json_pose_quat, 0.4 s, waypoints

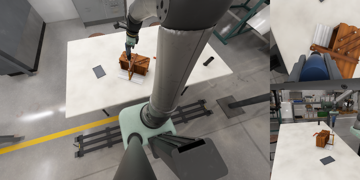R 471 46 353, 6 25 -97, 96 -26 0, 34. Base. Camera -10 134 803, 39 -11 -91, -28 -96 0
{"arm": {"position": [0.471, 0.046, 0.353], "rotation": [0.080, -0.788, -0.602, -0.102], "gripper": 0.034}, "base": [0.000, 0.000, 0.000]}

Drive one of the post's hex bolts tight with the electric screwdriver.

{"arm": {"position": [0.466, 0.050, 0.350], "rotation": [0.077, -0.786, -0.605, -0.104], "gripper": 0.024}, "base": [0.000, 0.000, 0.001]}
